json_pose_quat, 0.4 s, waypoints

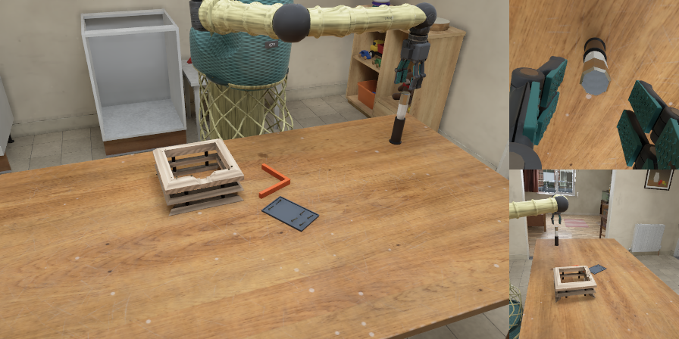R 642 325 251, 0 -1 -100, 100 7 0, 59. Base. Camera 1705 -862 816, -74 39 -54, 46 89 1
{"arm": {"position": [0.642, 0.325, 0.251], "rotation": [0.002, 0.684, 0.730, -0.003], "gripper": 0.059}, "base": [0.000, 0.000, 0.000]}

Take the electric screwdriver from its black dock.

{"arm": {"position": [0.642, 0.328, 0.177], "rotation": [0.001, 0.683, 0.730, -0.003], "gripper": 0.055}}
